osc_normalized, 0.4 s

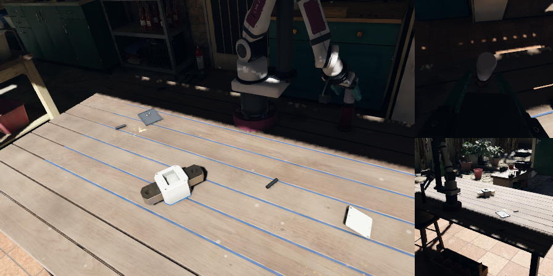R -46 312 142, -63 17 -76, 26 97 0, 55. Camera 872 454 650, -63 -51 -59, -54 83 -14

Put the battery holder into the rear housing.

[0.150, -0.033, 0.186, 0.000, 0.000, 0.000, -0.37]
